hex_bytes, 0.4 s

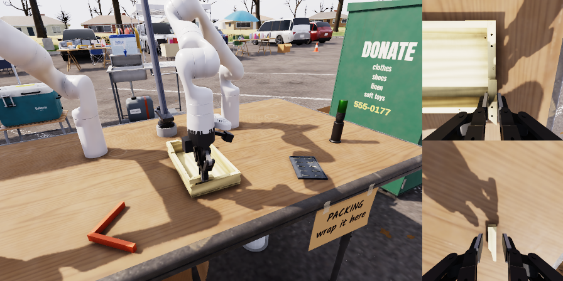R -713 411 361, -1 100 0, -67 -1 -74, 33. L -37 377 578, -1 100 0, 39 0 -92, 13. Camera 460, -2 43 90, 100 4 0

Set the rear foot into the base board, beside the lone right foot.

7FE7F58AB7F181A7E49BB7FA8028437FD81C800FEA
